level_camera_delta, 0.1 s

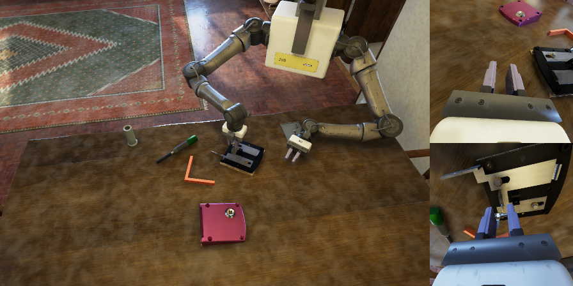R 73 1005 830, 1 100 -1, 89 -1 -46, 24. L 320 1038 754, -57 29 -77, -80 0 59, 22. Base. Camera 1095, -1 77 63, 100 1 0

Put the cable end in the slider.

R500513500499499500489 L500500500500500500500
